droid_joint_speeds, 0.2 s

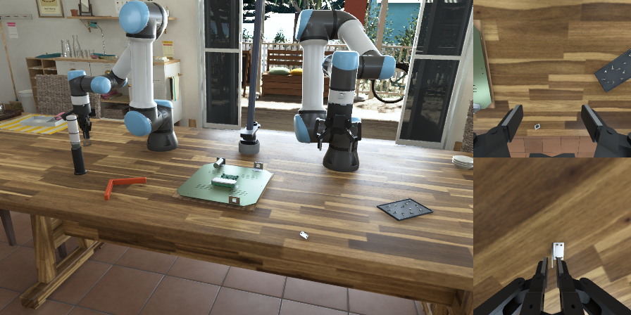R joints -95 -4 140 136 90 -63, 159 -771 823, 0 0 -100, -53 -85 0, 13. L joints -15 -18 127 109 90 -15, 420 379 961, 0 1 -100, 0 100 1, 85. Camera 1522 347 1338, -90 -24 -37, -26 96 1

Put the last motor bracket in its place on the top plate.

[0.00, 0.01, 0.01, 0.02, 0.00, 0.00, 0.85, 0.00, 0.00, 0.00, 0.00, 0.00, 0.00, 0.00]
